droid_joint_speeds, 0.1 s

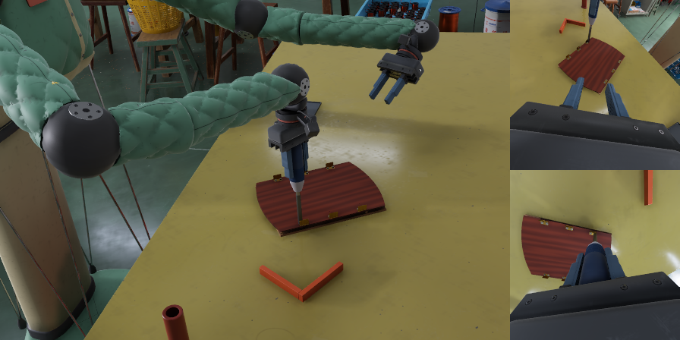R joints 72 34 -93 100 -110 82 -79, 755 -78 931, 3 -5 -100, -54 -84 2, 36. L joints 54 23 -36 47 96 -110 74, 913 253 962, -44 -71 -54, -84 54 -3, 40. Torso joints 840. Camera 1040 -1172 1655, -28 80 -54, 96 28 -9

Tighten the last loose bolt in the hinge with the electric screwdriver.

[0.08, -0.16, -0.19, 0.14, -0.41, 0.23, 0.38, 1.00, 0.00, 0.00, 0.00, 0.01, 0.00, 0.00, 0.00, 0.63, 0.000]
